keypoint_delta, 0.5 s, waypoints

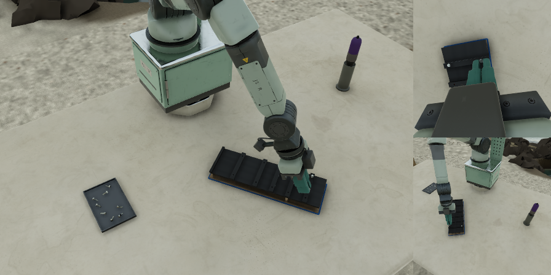R 243 824 620, 36 92 -15, -39 0 -92, 6. Camera 898, -1 72 69, 100 1 0

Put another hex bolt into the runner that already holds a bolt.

R497510499497501495502501506
